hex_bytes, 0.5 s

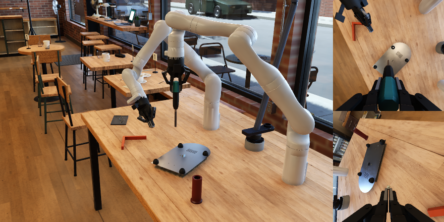R -82 698 1686, 40 70 -60, -74 63 24, 2. L 44 448 1521, 1 100 0, 99 -1 11, 27. Camera 1576, 0 35 94, 100 0 0

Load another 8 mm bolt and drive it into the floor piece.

92D569AAE9298C61B6FFF800800800800800800CBA
